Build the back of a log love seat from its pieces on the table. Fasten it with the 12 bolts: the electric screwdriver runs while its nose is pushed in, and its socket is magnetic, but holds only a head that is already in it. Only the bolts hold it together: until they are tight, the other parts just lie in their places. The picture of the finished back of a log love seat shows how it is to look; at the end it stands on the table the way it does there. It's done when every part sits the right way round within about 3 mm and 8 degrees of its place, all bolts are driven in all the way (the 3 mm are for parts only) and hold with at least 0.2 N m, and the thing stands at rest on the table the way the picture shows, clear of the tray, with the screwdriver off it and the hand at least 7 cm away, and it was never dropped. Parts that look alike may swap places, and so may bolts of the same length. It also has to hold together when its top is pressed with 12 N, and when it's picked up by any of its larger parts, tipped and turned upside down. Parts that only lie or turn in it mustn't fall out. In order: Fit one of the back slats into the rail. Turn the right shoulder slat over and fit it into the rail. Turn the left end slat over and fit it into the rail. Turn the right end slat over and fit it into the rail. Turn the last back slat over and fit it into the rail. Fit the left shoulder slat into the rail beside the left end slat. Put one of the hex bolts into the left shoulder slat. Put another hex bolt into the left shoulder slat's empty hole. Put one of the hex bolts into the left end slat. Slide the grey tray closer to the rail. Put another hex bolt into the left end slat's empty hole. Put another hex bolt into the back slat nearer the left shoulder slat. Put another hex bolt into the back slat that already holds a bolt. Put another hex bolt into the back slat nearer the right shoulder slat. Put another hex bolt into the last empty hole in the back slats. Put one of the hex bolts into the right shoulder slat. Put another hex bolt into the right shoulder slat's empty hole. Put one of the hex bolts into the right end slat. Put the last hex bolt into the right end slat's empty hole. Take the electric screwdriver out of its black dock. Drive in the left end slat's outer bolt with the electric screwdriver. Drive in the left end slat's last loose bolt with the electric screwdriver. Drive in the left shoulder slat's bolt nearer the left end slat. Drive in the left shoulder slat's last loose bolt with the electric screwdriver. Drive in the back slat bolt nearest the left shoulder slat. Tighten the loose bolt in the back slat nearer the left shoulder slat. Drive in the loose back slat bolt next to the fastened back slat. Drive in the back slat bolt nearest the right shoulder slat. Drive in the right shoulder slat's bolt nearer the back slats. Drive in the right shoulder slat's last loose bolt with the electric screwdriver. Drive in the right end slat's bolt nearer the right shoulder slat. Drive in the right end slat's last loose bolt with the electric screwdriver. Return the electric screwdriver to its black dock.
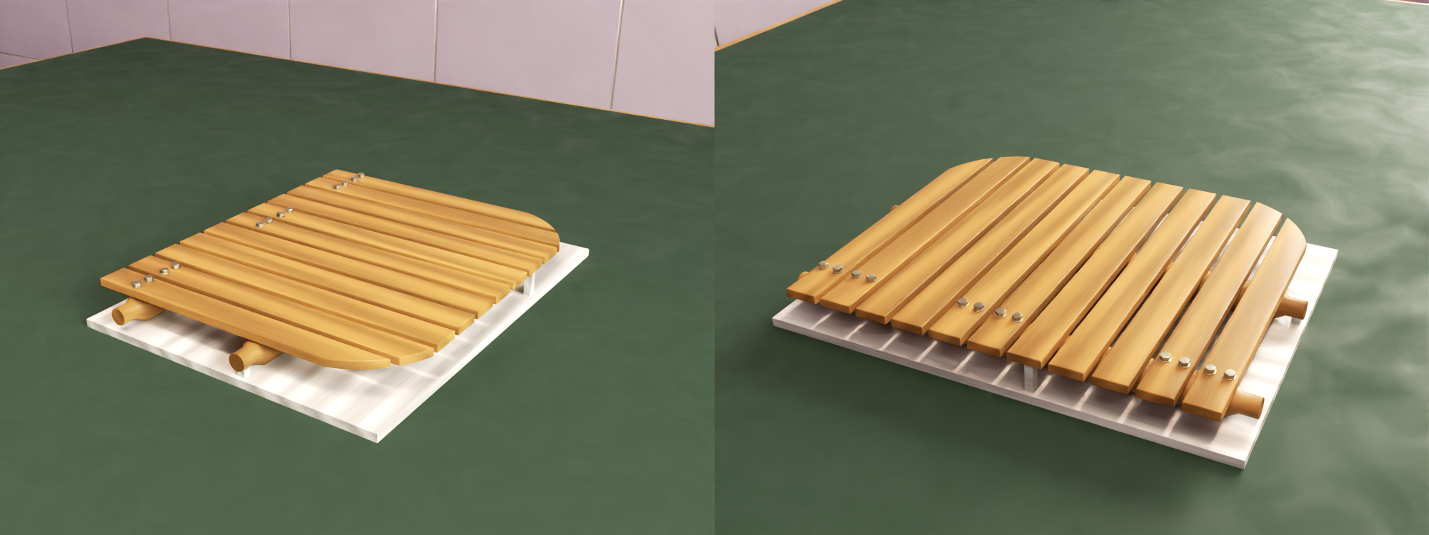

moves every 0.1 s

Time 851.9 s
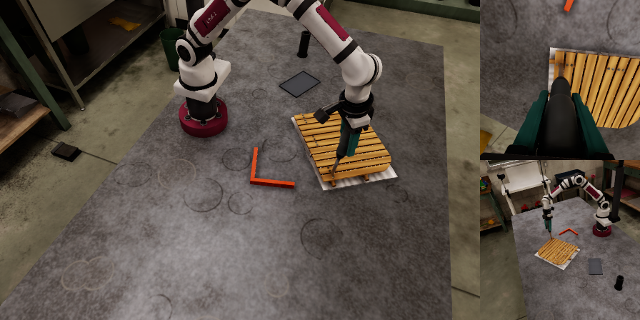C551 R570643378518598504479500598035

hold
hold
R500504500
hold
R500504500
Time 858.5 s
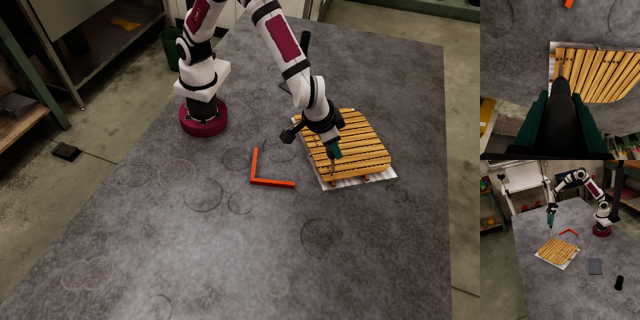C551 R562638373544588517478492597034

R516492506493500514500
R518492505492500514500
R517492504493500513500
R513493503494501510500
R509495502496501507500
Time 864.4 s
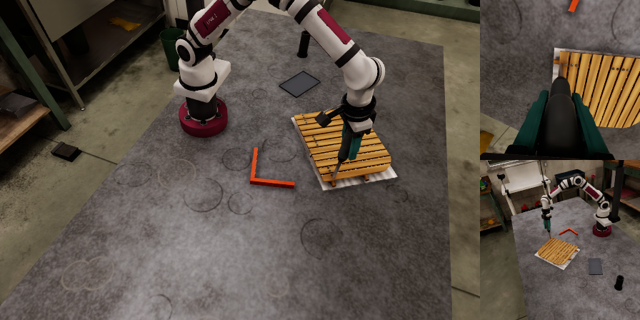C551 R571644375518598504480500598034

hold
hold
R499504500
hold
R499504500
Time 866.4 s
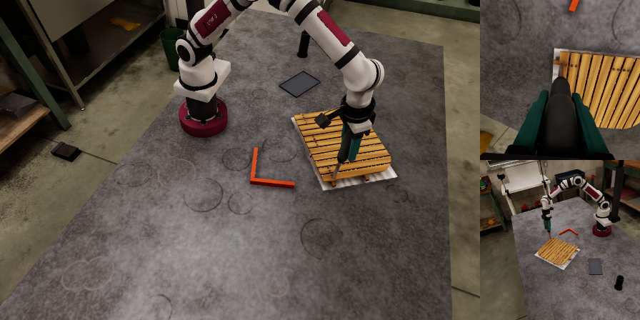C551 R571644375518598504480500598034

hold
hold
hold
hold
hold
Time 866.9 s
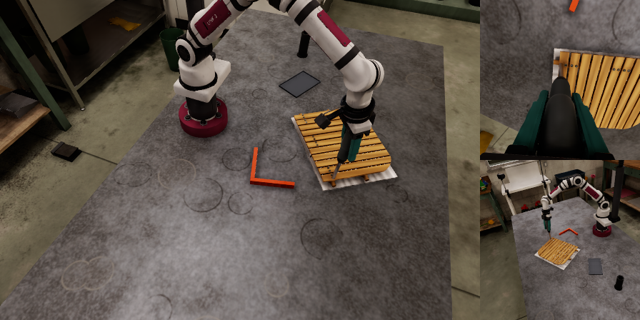C551 R571645375518598504480500598034

hold
hold
hold
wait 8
R497502500500500500500
R496500499500500499500
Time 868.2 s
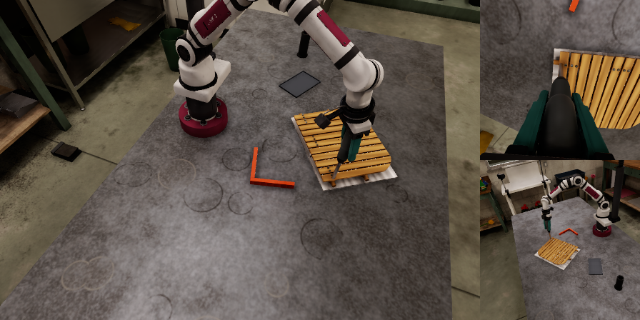C551 R571644375519598504480500598034

R494499497501500498500
R493499496502500497500
R492500496501500497500
R492501496501500497500
R492501496502500497500
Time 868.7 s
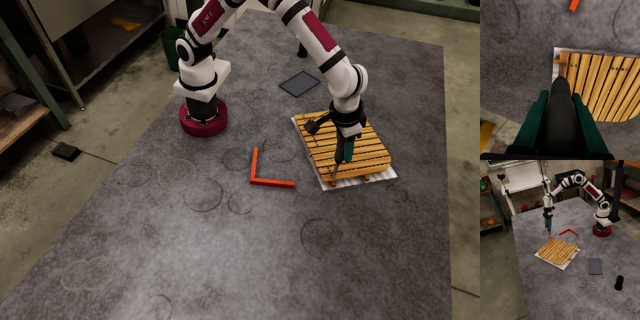C551 R568644374528596509480497598034

R493501496502500497500
R493502496501500497500
R492501496501500497500
R492501496501500497500
R492501496501500497500
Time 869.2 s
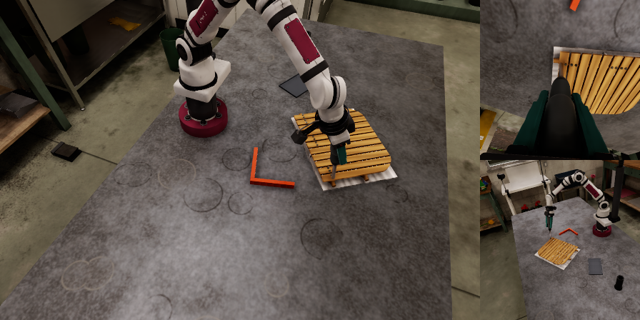C551 R564644372538592514479494598034

R492502496502500497500
R492502496501500497500
R493502496501500497500
R493502496501500497500
R493502496501501497500
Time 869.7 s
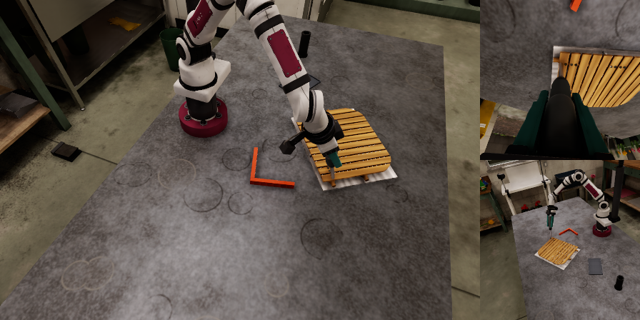C551 R561644371547586519478491597034

R494502496501501497500
R495502497501500498500
R496501498500500499500
R498500499
R499498499499500501500
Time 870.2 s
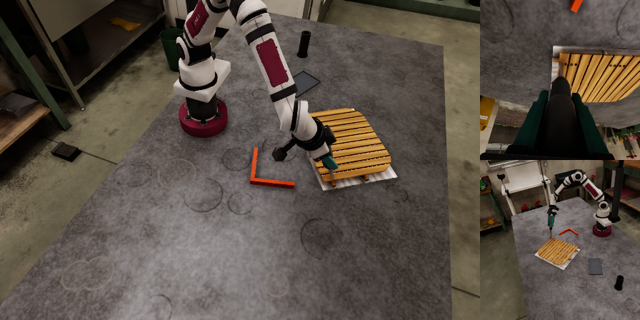C551 R559645370552582521478489597034

R500495500
R501491500
R502487501
R503484501499500501500
R505487502498500505500
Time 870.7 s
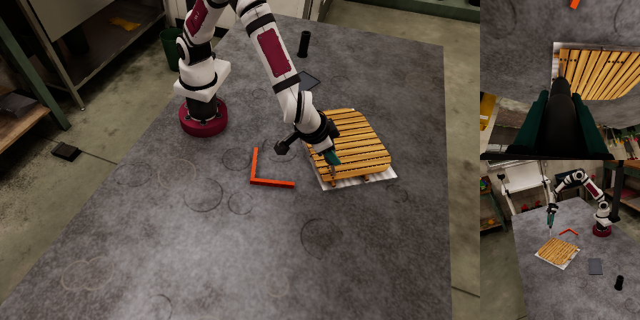C551 R560640370551583520478490597034

R508493505496500508500
R513494507494500511500
R516493509494500513500
R516493509493500514500
R516493509493500514500
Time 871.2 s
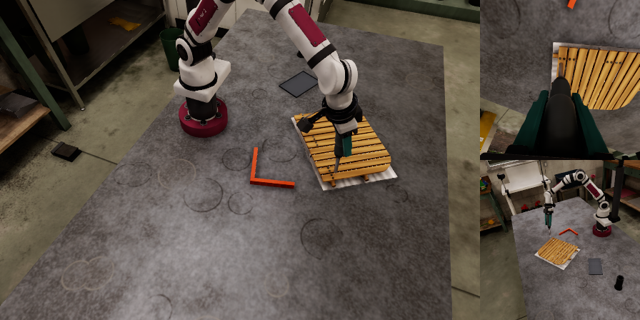C551 R567636374531594511480496598034

R514493507493500512500
R510494504495500509500
R505496502
hold
R500499500500500500500
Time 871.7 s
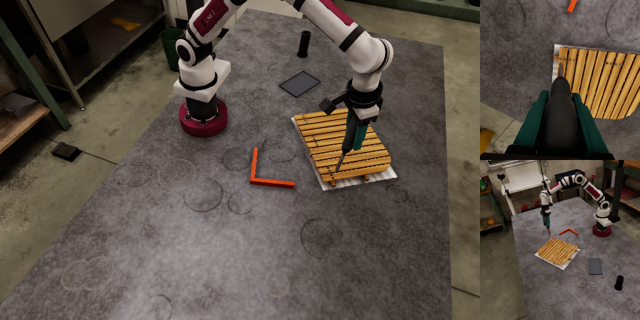C551 R571634376518598504480500598034

R500499500
hold
hold
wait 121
R503499504500499500500
R509499511500498500500
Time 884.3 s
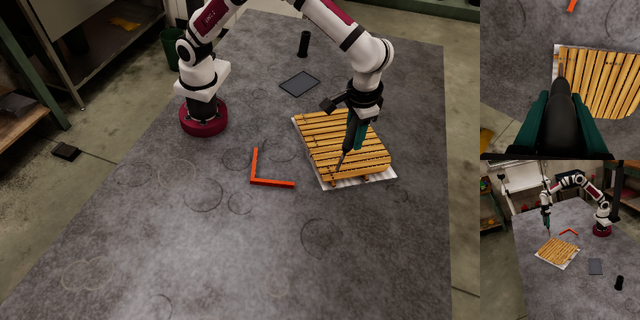C551 R572634377518598504479500598034

R516497521499495500500
R521495530499493499500
R525494538500492498500
R527494544500491498500
R526494547500490498500
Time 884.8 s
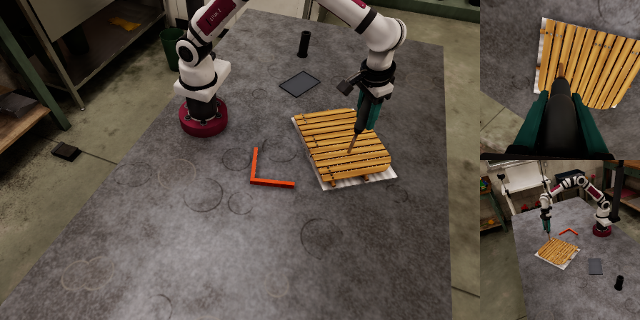C551 R583632394518598505467502594034

R524495547500490498500
R522496547500490498500
R519495548500490499500
R516494549501490499500
R513494551501491498500
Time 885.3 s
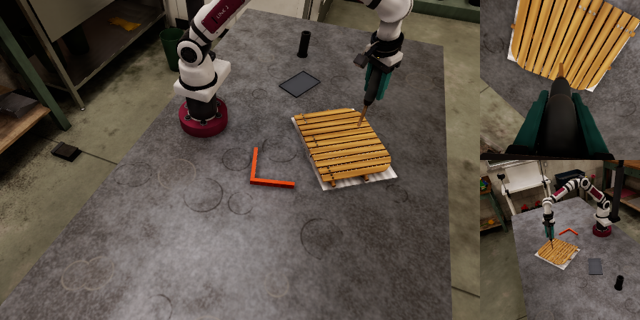C551 R595630420519598507450503587034

R510494551501491498500
R508493551501490498500
R506493551501490498500
R505495551501491498500
R503495552501491499500
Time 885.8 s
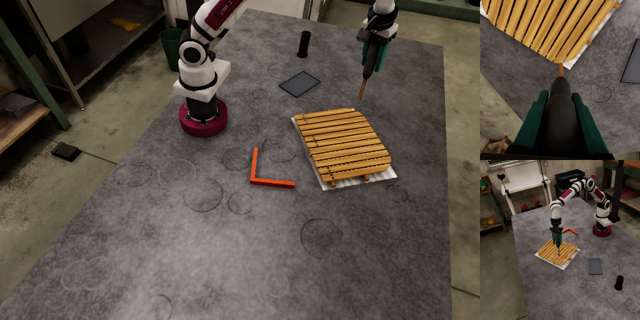C551 R599627448521597511436505577034

R500495551501491499500
R496494551501491498500
R493494552501491498500
R491495552502491499500
R490495552502490499500
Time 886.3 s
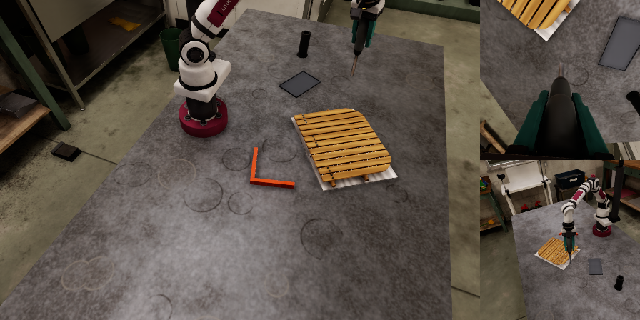C551 R597624476522596515424507565034

R488495552501490499500
R487495552501491499500
R485495551502491499500
R483495548502491499500
R480494548502491499500
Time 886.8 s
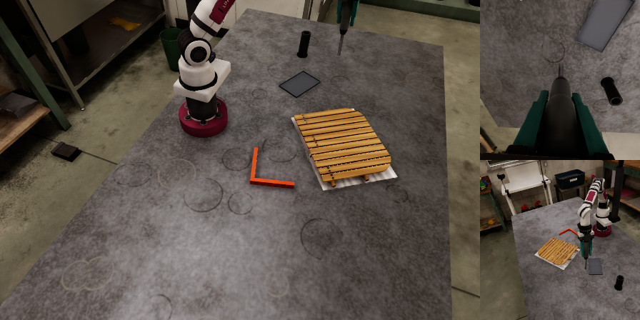C551 R589622503521596520414508551034

R478494547502491499500
R476493547502491499500
R474493546502491499500
R472494545502491500500
R471494543502491500500
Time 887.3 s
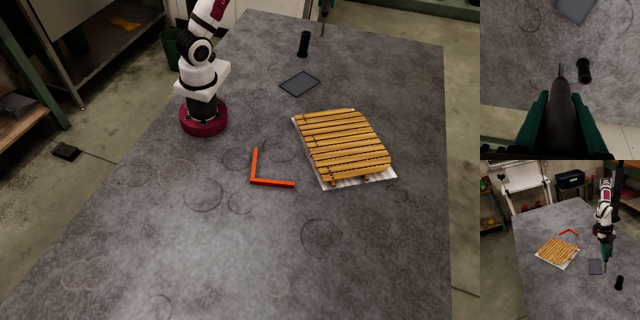C551 R577619526519595525408509538034

R472497539501492500500
R476502532501493500500
R485510523501495501500
R495517514499498502500
R502522510497499503500
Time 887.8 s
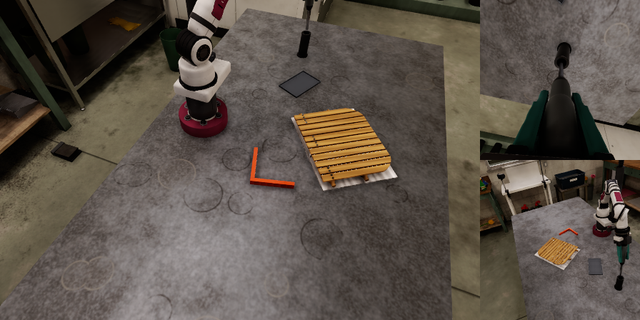C551 R566623544515595528404507526034

R506524509496499504500
R507525507495500505500
R507526505495500505500
R505527504496500504500
R504527504497500503500
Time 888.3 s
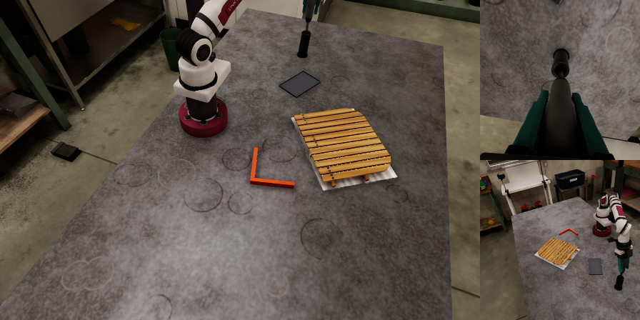C551 R569637548506598519403501525034

R502526502
R502524500
R501518500
R500513500
R500509500
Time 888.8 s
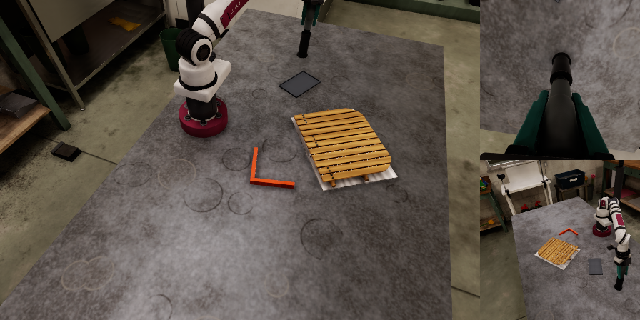C551 R569649549505598518403500525034

R500504500
R500501500
hold
hold
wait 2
R501501500500500500528
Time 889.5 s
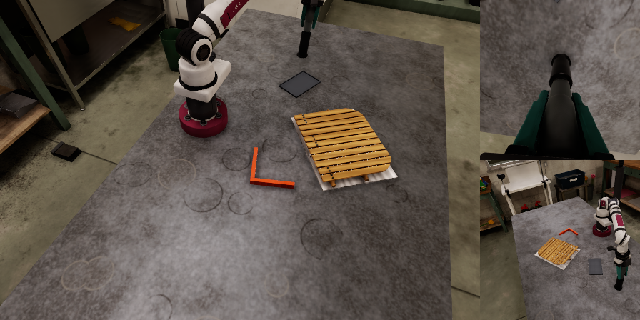C551 R569650548505598518403500525034

hold
hold
hold
hold
hold
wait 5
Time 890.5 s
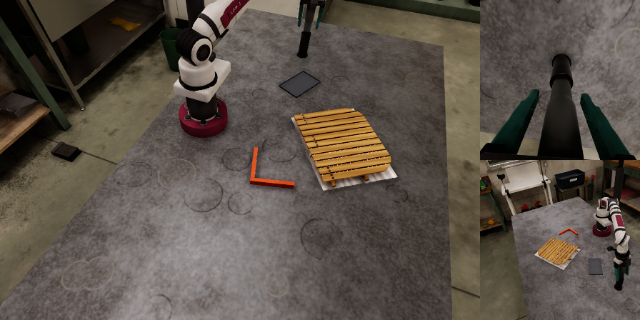C551 R570650548505598518403500525062

R500497500
R499492499
R499485497
R499479496
R498472495501500498500
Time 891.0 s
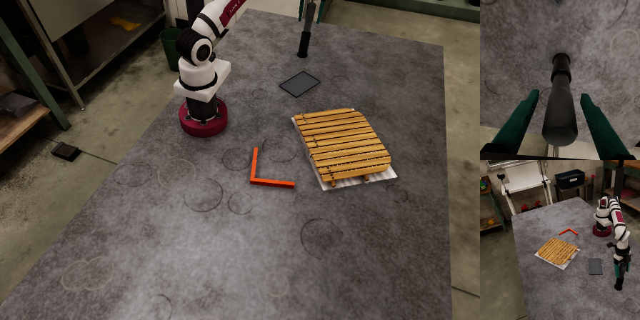C551 R569643547505598518403500525062

R497466493503500497500
R495462492504500497500
R494461490504500496500
R495465490504500495500
R496472491504500496500
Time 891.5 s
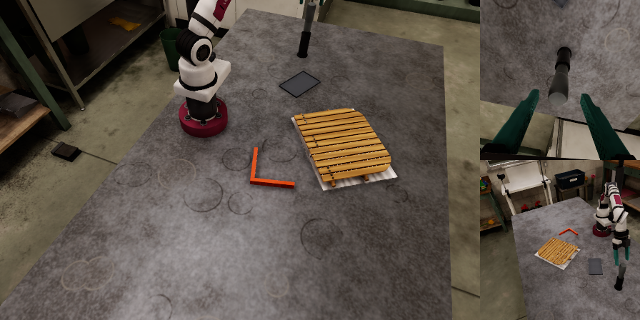C551 R567623542513596526404506526062

R497480493504500497500
R497487495503500498500
R498493497501500499500
hold
hold
R500501500500500500500
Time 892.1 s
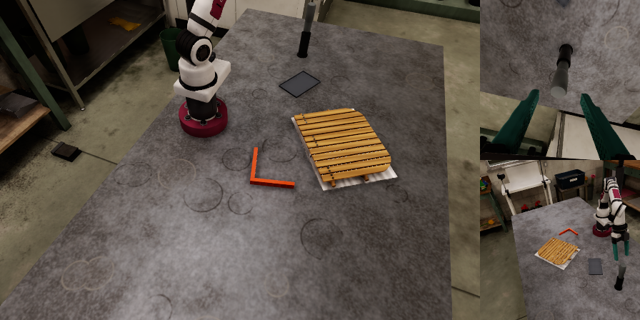C551 R566618540516594530404508526062

hold
R500500500
hold
hold
hold
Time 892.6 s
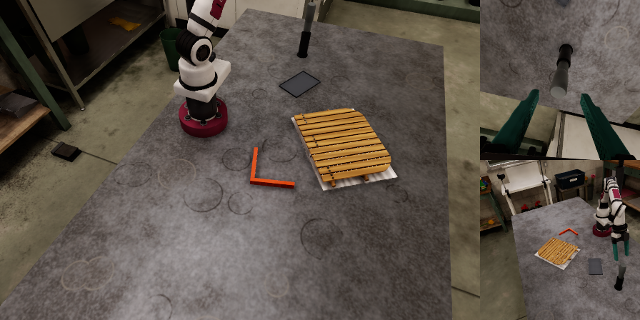C551 R566618540516594530404508526062

hold
hold
hold
hold
hold
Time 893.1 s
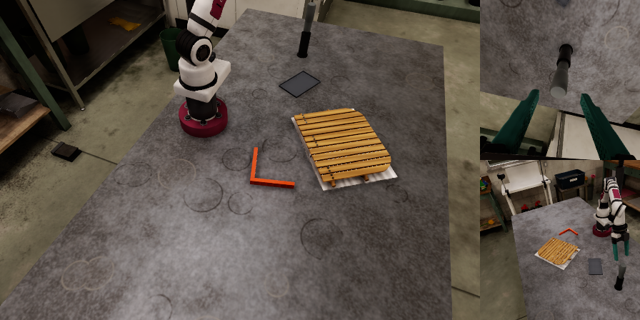C551 R566618540516594530404508526062

done
